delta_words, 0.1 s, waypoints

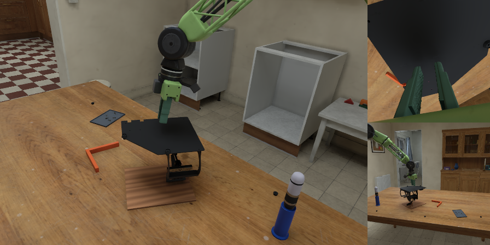R -47 413 750, -16 98 -12, 24 -8 -97, 22. Base. Camera 643, 3 48 88, 100 -5 0

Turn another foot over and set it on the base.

R right 72 up 5 near 2 tipnear 6 cw 11 tipleft 1 B500500499
